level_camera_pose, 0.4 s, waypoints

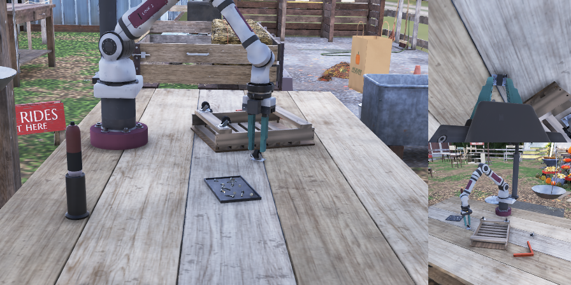R 125 435 1451, 0 100 0, -87 0 49, 23. Camera 475, 1 28 96, 100 -2 0
R531609613500600500413500549023

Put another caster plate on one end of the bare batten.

R531610613
